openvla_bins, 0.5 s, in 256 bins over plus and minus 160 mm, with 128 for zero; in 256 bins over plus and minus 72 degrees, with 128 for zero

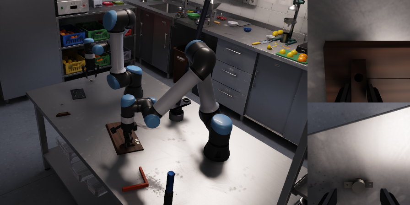R -505 -218 2497, -2 90 44, 92 -15 37, 63. L -152 228 1784, -5 86 50, -34 -49 80, 26. Camera 1892, 5 -87 -50

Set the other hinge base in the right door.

128 135 132 128 128 128 179 128 128 128 128 128 128 82
